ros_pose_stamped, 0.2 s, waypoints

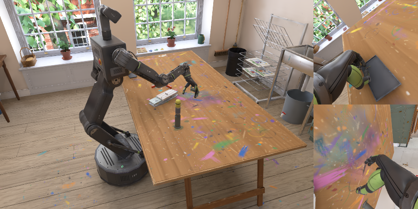R 538 -283 64, -54 -35 -76, 78 -55 -30, 86, tips 15 -4 124, 24 97 125, 7 98 125, -10 40 66, -21 39 59. L 332 450 12, 13 -4 -99, -31 -95 0, 4, tips 18 -33 106, 18 -61 108, 6 -44 74, -10 -40 66, -21 -39 59. Base. Camera -438 -1491 980, 41 73 -55, 86 -50 -3
right_pose: {position: {x: 0.5378, y: -0.2832, z: 0.0636}, orientation: {x: 0.810, y: 0.475, z: -0.345, w: 0.015}}
right_gripper: {position: 0.0862}
right_thumb: {thumb_x: 0.0150, thumb_y: -0.0037, thumb_z: 0.1241}
right_index: {index_x: 0.0239, index_y: 0.0971, index_z: 0.1252}
right_middle: {middle_x: 0.0065, middle_y: 0.0979, middle_z: 0.1254}
right_ring: {ring_x: -0.0097, ring_y: 0.0403, ring_z: 0.0661}
right_little: {little_x: -0.0214, little_y: 0.0391, little_z: 0.0593}
left_pose: {position: {x: 0.3322, y: 0.4499, z: 0.0115}, orientation: {x: 0.985, y: -0.159, z: 0.068, w: 0.010}}
left_gripper: {position: 0.0040}
left_thumb: {thumb_x: 0.0176, thumb_y: -0.0334, thumb_z: 0.1060}
left_index: {index_x: 0.0181, index_y: -0.0608, index_z: 0.1077}
left_middle: {middle_x: 0.0057, middle_y: -0.0439, middle_z: 0.0738}
left_ring: {ring_x: -0.0097, ring_y: -0.0405, ring_z: 0.0659}
left_little: {little_x: -0.0208, little_y: -0.0395, little_z: 0.0590}
base: {forward: 0.0000, left: 0.0000, turn_left: 0.000}

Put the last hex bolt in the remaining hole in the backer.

right_pose: {position: {x: 0.5378, y: -0.2832, z: 0.0638}, orientation: {x: 0.810, y: 0.475, z: -0.345, w: 0.015}}
right_gripper: {position: 0.0865}
right_index: {index_x: 0.0240, index_y: 0.0971, index_z: 0.1252}
right_middle: {middle_x: 0.0066, middle_y: 0.0980, middle_z: 0.1254}
right_ring: {ring_x: -0.0098, ring_y: 0.0398, ring_z: 0.0661}
right_little: {little_x: -0.0214, little_y: 0.0392, little_z: 0.0587}
left_pose: {position: {x: 0.3326, y: 0.4507, z: 0.0084}, orientation: {x: 0.985, y: -0.157, z: 0.067, w: 0.011}}
left_gripper: {position: 0.0037}
left_thumb: {thumb_x: 0.0177, thumb_y: -0.0338, thumb_z: 0.1064}
left_index: {index_x: 0.0182, index_y: -0.0609, index_z: 0.1076}
left_middle: {middle_x: 0.0062, middle_y: -0.0440, middle_z: 0.0735}
left_ring: {ring_x: -0.0097, ring_y: -0.0404, ring_z: 0.0655}
left_little: {little_x: -0.0207, little_y: -0.0395, little_z: 0.0586}
base: {forward: 0.0000, left: 0.0001, turn_left: 0.000}
